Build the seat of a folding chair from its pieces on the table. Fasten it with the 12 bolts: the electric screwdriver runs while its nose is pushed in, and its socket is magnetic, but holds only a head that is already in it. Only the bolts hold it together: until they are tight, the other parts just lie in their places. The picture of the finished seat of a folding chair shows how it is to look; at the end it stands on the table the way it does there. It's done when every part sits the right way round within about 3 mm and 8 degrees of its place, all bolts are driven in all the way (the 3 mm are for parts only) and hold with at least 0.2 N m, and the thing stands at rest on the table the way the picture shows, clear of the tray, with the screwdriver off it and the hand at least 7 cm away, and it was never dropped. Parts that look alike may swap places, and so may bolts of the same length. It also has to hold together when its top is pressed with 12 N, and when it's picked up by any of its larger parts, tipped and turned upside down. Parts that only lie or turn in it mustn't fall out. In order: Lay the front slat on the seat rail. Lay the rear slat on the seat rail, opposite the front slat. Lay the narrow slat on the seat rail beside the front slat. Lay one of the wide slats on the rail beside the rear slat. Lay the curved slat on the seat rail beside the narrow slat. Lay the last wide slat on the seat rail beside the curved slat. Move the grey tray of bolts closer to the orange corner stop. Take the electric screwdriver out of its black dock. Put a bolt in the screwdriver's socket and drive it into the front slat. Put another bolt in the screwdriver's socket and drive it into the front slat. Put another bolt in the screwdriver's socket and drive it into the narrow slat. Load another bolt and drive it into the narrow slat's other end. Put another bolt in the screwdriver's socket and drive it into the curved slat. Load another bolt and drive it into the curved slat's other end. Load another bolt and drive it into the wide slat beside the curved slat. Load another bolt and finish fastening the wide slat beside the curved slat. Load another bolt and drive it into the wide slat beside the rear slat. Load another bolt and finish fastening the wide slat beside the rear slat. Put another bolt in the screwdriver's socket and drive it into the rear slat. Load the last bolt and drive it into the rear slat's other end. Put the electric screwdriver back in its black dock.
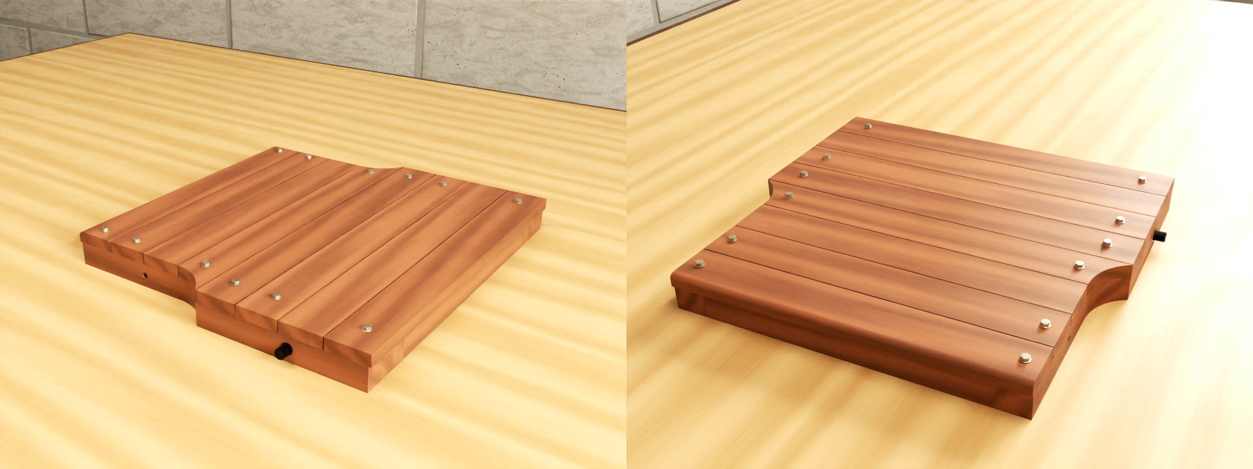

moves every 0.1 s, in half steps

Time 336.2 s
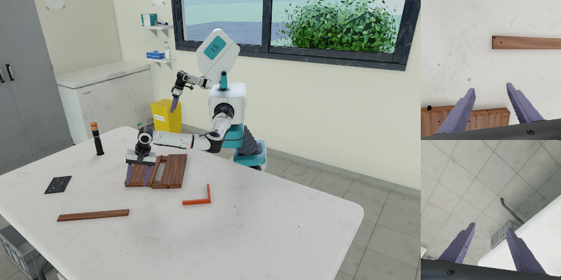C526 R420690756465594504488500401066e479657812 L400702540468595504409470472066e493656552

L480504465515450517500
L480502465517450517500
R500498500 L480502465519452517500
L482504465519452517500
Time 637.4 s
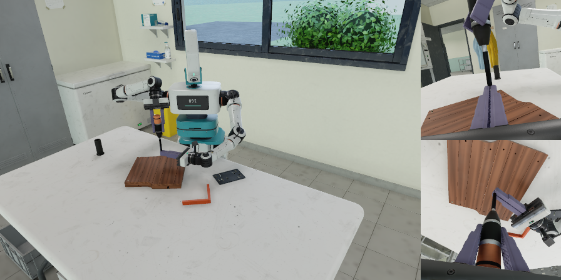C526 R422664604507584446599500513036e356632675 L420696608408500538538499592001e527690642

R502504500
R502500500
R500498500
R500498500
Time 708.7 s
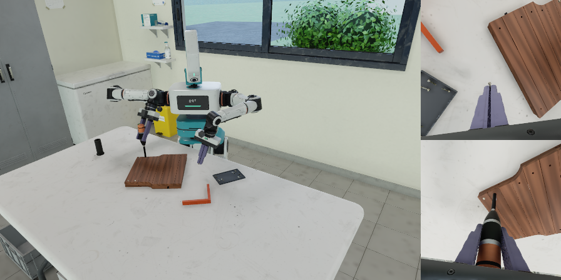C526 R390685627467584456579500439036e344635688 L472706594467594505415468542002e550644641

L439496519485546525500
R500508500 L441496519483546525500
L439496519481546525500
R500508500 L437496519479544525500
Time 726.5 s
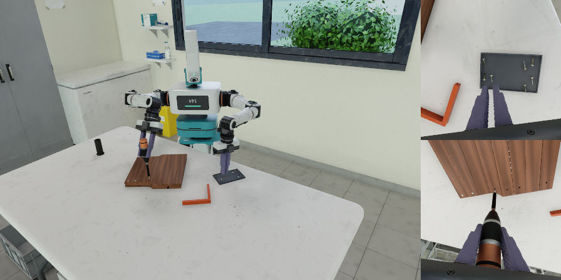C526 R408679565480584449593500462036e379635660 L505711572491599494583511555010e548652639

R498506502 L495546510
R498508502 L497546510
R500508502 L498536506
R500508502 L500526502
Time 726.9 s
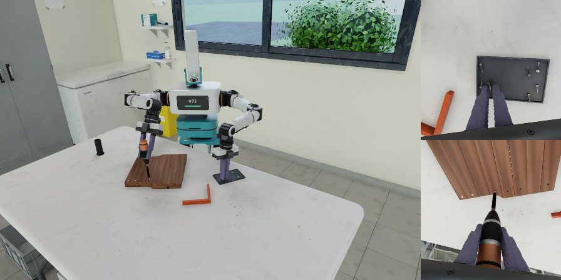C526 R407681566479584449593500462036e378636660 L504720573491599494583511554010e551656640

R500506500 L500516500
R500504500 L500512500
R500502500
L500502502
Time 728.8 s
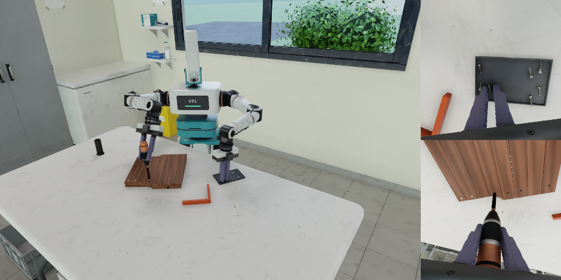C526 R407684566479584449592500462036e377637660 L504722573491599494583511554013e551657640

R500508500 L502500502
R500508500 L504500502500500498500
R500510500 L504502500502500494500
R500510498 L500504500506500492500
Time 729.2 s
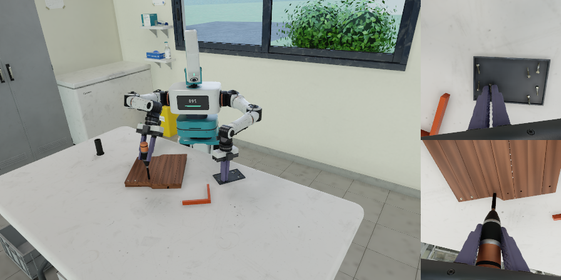C526 R407684566479583449593500462036e377637660 L505722573494600495584508554006e550657640

R500510498 L498504500507500490500
R502510500 L498502498507500490500
L498502498504500494500
R500510502502500500500
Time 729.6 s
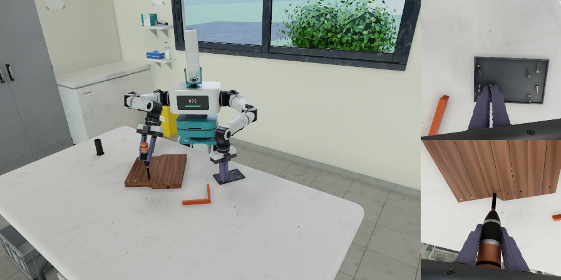C526 R408685566479584449593500462036e377637660 L504722573499600499584501555006e544656638

hold
L502502500500500500497
hold
hold
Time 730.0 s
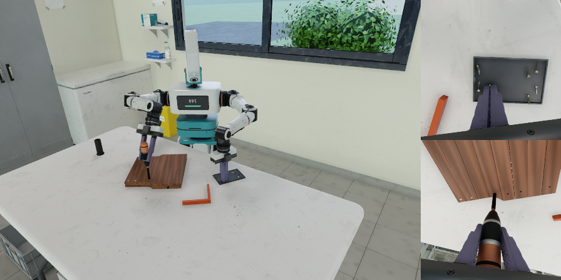C526 R408685566479583449593500462036e377637660 L505722574499600499584501555002e544656638

hold
hold
R498510500 L498502498500500500497
hold
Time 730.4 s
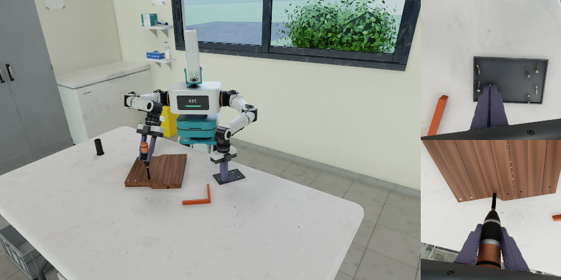C526 R408685566479583449593500462036e377637660 L505722573500600499584501555002e544656638

hold
hold
hold
hold
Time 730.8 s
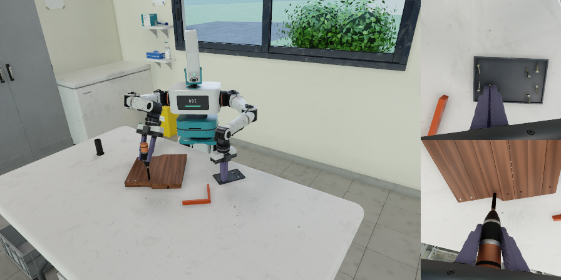C526 R408685566479584449593500462036e377638660 L505722573500600499584501555002e544656638

hold
hold
hold
L500500500
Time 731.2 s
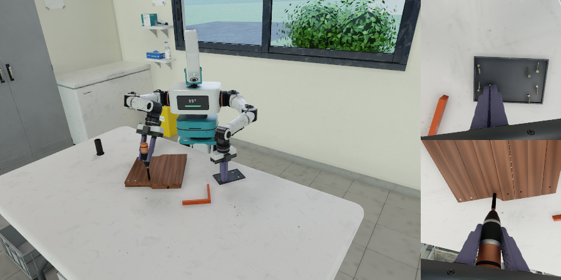C526 R407685566479584449593500462036e377638660 L505722573499600499584501555002e544656638

L500494500
L500482500
L502454500
L504432500
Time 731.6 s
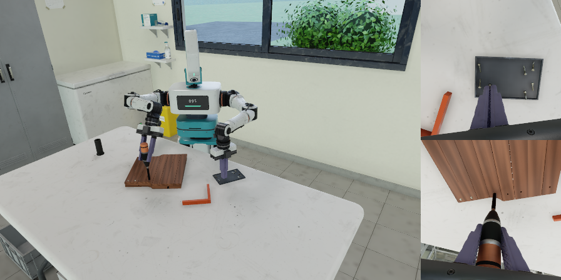C526 R407685566479584449593500462036e377638660 L505715573499600499584501554002e544654638

L502434500
L500452500
L498476500
hold
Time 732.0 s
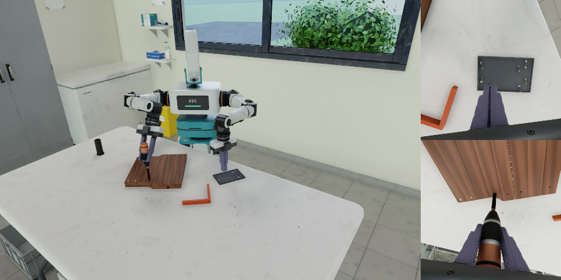C526 R407685566479584449593500462036e377638660 L505707574499600499584501554002e543649638

L500500500
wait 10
L498502500
L486502505502498502500
R498508500 L469502512506496506500
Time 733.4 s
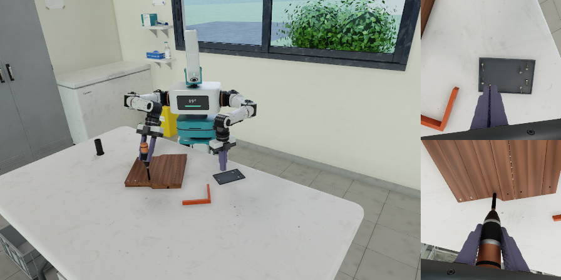C526 R407685566479584449593500462036e377638660 L503707574498600500583501555002e543649638

R500510500 L445500525511494513500
L424498538515492517500
R500510500 L405498547519490521500
L397498551521490523500
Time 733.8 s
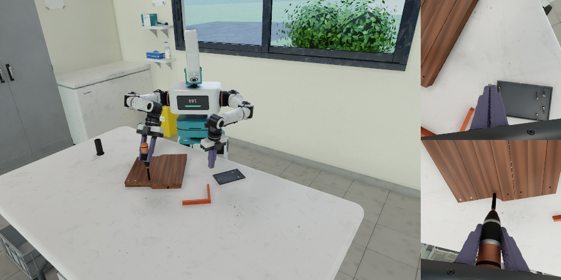C526 R408685566479584449593500462036e377638660 L485706583485598512579505561002e538651637

L393496550523488523500
L395496551523488523500
R498510500 L397498549523488523500
L397498547523490523500
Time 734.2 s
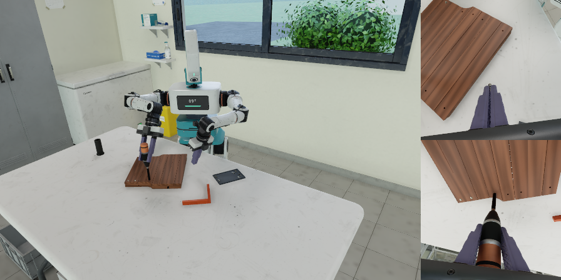C526 R408685566479584449593500462036e377638659 L463705594467591526572507569002e531655636

R500510500 L395498547523490523500
R500510500 L395496547525490521500
L395494547525490521500
R498510500 L397498549525490521500
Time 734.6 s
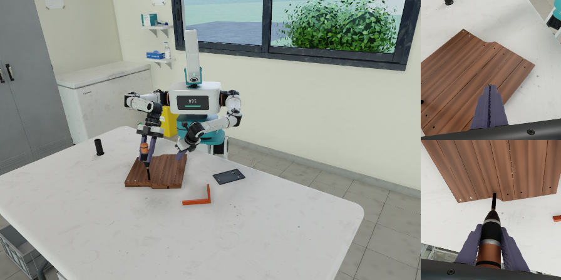C526 R408686566479584449593500462036e377638659 L440704605451578538566504575002e521661635

L403500547523490519500
L412504543521492517500
L432514534517494515500
R500510500 L453524522513496511500
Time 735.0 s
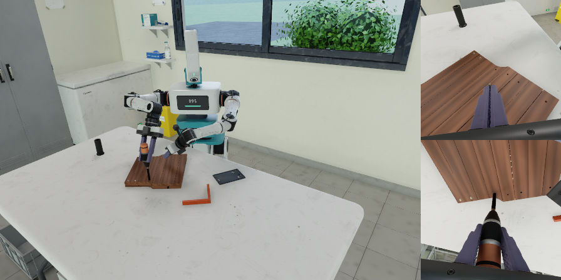C526 R407686566479584449593500462036e377638659 L423706613441566546562500579002e514668637

L475532511
L490534503
L500528500500498500500
L502520500
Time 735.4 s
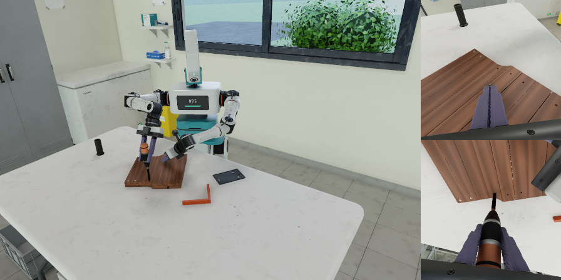C526 R408686566479584449593500462036e377638659 L421712614439564547561500579002e512672638

L502512498
L500508498
hold
hold
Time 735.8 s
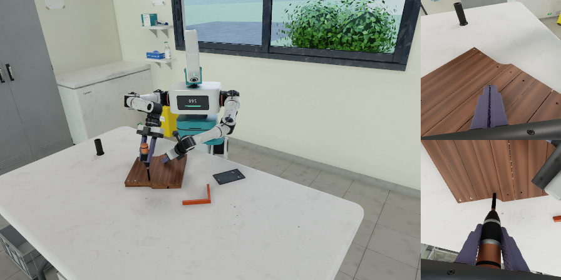C526 R408686566479584449593500462036e377638659 L421713614439564547561500579002e512673638

R498510500
hold
hold
R500510500
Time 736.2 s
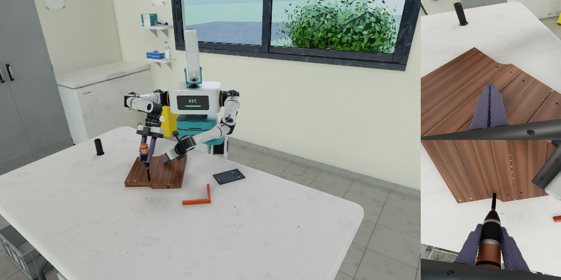C526 R408686566479584449593500462036e377638659 L421713614439564547561500579002e512673638

hold
hold
hold
hold
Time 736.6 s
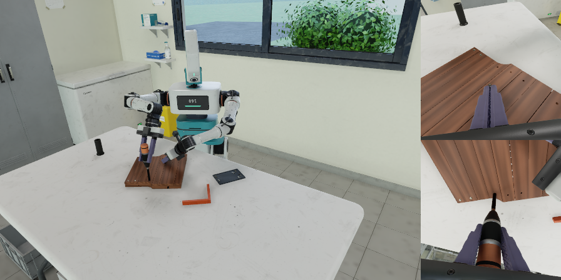C526 R408686566480584449593500463036e377638659 L421713614439564547561500579002e512673638

hold
R498510502
hold
hold
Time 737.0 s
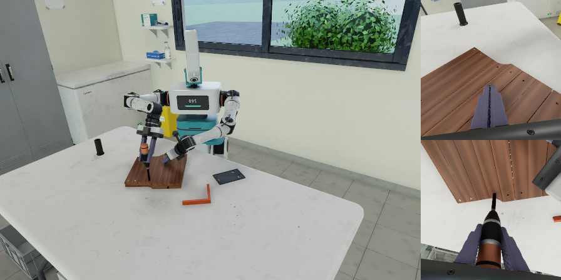C526 R408686566479583449593500462036e377638660 L421713614439564547561500579002e512673638

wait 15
L500506500
hold
L500508500
hold
hold
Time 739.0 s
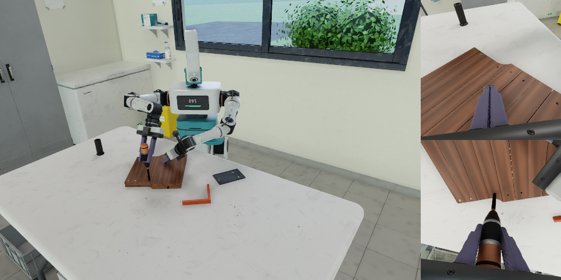C526 R408686566479583449593500462036e377638660 L421713614439564547561500579002e512673638

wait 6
R500508500
R500504500
R500494500
R498484500
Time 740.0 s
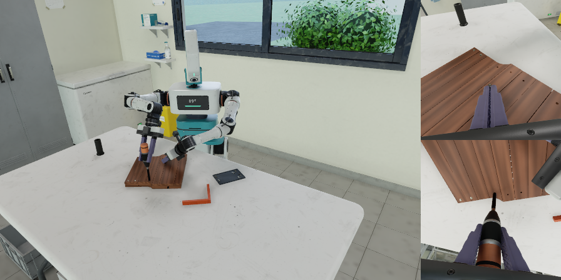C526 R408686566479584449593500462036e377638660 L421713614439563547561500579002e512673638

R500464504
R502442508500498500500
R509436520500492500500 L500500500
R512432537502486500500 L498488500
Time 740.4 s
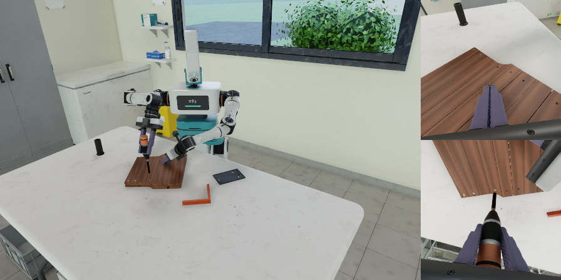C526 R408674569481584449594500466036e377633661 L421713614439564547561499579002e512673638

R519434557502478500500 L498472498502498504500
R526440575502470500500 L498456498505494510500
R532446586502466500500 L500454492511490521500
R533448588502466498500 L499456490517486529500
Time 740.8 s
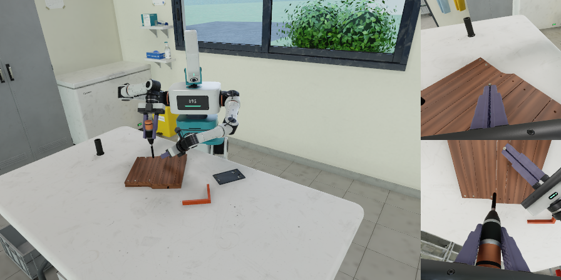C526 R414661585493584446599500488036e368628668 L421704613430554547556501583002e516673637

R534454584500466500500 L497464488522482537500
R530460580500468500500 L497468486524480541500
R525474565500474500500 L499476484524480539500
R520492547500480500500 L501480484520482535500e529550518
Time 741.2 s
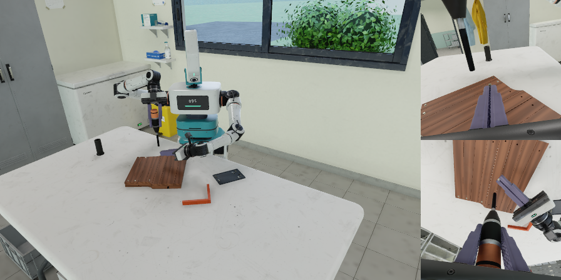C526 R420654601505584445600501509036e360626675 L420698610413524542543501590002e524684640

R513508529500488500500 L503486488515488527500
R507520514 L502490492509492518500
R502522504 L500496496505496510500
R500518502
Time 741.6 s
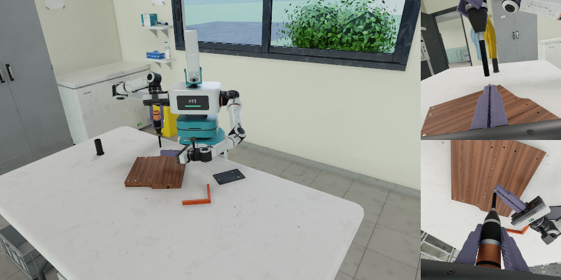C526 R422658603507584446599500513036e357627676 L421696608408511538539500592002e527690642

R500508502
hold
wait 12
R500500502
R500504502
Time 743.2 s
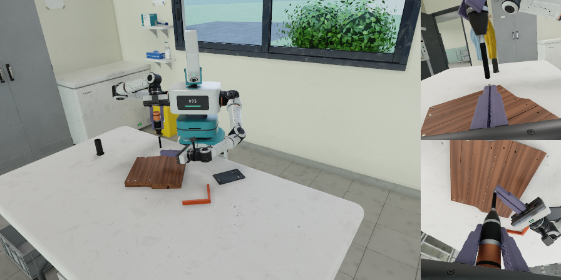C526 R422659604507584446599500513036e357628676 L421696608408511539539500592002e527690642

R500508502
R502512502
R502514502 L500498500
R500514502
